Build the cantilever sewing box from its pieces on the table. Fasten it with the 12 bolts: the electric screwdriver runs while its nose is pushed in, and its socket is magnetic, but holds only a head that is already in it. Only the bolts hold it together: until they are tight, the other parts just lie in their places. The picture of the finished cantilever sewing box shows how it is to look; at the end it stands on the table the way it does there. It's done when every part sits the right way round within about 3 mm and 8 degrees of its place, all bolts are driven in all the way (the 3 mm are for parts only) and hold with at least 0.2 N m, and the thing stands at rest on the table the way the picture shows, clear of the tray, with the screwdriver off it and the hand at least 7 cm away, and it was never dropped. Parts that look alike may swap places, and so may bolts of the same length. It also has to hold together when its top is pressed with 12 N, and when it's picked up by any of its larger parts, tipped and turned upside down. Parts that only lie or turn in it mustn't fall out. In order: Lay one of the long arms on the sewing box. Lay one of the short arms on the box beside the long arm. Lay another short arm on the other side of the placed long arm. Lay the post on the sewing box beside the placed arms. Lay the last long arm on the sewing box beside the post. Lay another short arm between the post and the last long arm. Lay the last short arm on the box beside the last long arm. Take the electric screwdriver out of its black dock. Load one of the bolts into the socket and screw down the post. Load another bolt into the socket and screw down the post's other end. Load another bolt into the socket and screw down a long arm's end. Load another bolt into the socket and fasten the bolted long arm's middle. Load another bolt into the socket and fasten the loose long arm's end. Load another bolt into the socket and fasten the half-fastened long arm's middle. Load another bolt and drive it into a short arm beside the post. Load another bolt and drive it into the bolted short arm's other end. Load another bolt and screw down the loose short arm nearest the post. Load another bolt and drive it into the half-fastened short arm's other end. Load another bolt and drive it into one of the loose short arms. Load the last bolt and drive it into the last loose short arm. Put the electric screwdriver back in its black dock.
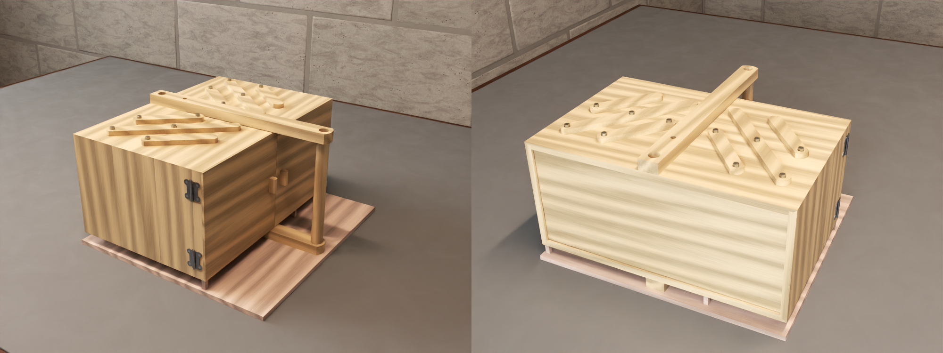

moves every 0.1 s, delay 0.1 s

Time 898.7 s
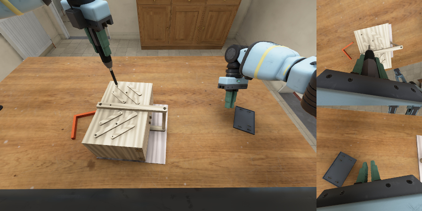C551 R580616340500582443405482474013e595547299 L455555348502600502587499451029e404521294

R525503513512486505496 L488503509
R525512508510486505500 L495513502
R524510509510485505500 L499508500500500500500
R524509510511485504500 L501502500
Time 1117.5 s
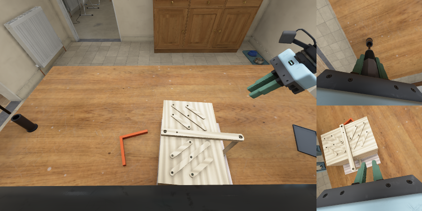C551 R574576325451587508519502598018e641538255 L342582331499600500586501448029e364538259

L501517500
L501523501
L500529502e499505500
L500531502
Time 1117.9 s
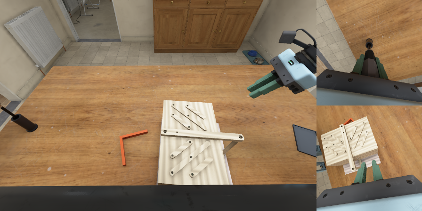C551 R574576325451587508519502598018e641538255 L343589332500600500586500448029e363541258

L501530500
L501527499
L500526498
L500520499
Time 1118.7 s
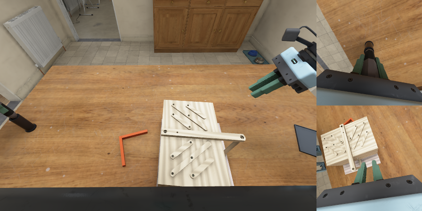C551 R574574324451587508519502598018e641538254 L343608331499600500586501448029e363545257

hold
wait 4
L500499500
L500500500
L500501500
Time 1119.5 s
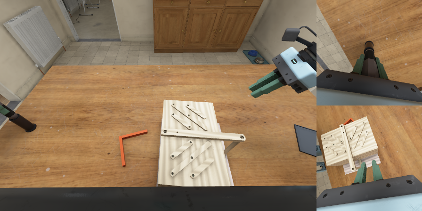C551 R574574324451587508519502598018e641538254 L343609331499600500586501448029e363545257

L501501500
hold
L501500500
hold
hold
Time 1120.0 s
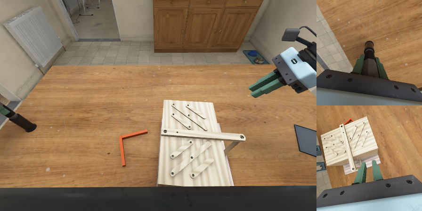C551 R574574324451587508519501598018e641538254 L343610331499600500586501448029e363545257

hold
hold
L501501501
hold
L501500501
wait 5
Le501514498
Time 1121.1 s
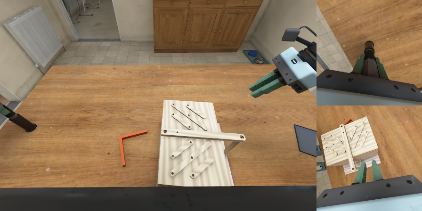C551 R574574324451587508519501598018e641538254 L342610331499600500586501448029e363545258

hold
hold
hold
hold
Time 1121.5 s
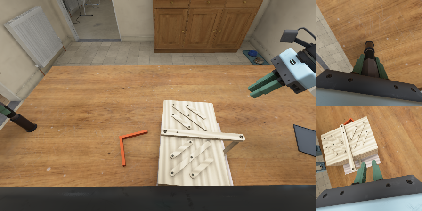C551 R574575324451587508519502598018e641538255 L342611331499600500586501448029e364550258

L500500500501501500515
L500500500501501500506
L500499499500500499506
L500491500
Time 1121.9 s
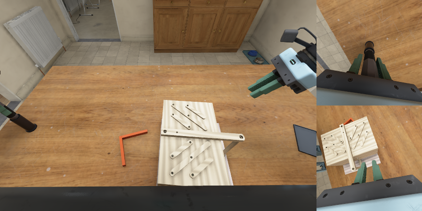C551 R574575324451587508519502598018e641538255 L342611331499600500585501448040e363549257

L500481500500500500505
L500469500
L501460500
L500454500
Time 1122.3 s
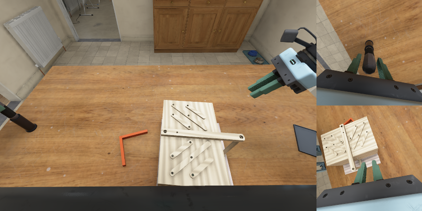C551 R574575324451587508519502598018e641538255 L343601331499600500585501448046e363547257

L500454500
L501456500
L500459500
L500468500
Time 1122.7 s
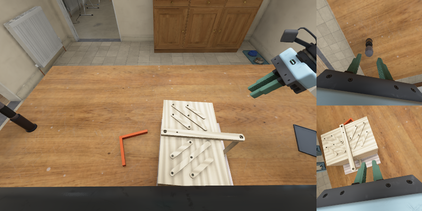C551 R574575324451587508519502598018e641538255 L343581331499600501585501448046e363542258

L499479501
L499490501
hold
hold
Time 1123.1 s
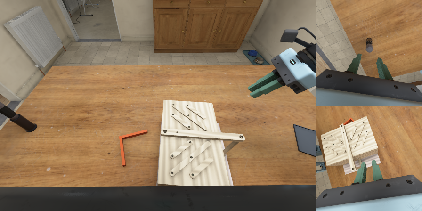C551 R574575324451587508519502598018e641538255 L343573331499600500585501448046e364538260

hold
hold
hold
hold
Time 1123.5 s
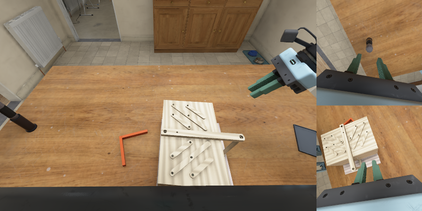C551 R574575324451587508519502598018e641538255 L343573331499600500585501448046e365538260

hold
hold
hold
hold
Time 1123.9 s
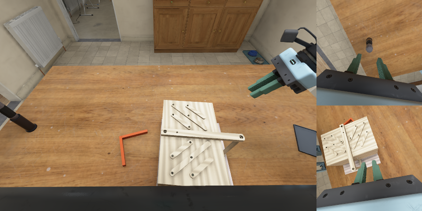C551 R574575324451587508519502598018e641538255 L343574331499600500585501448046e365538260

done
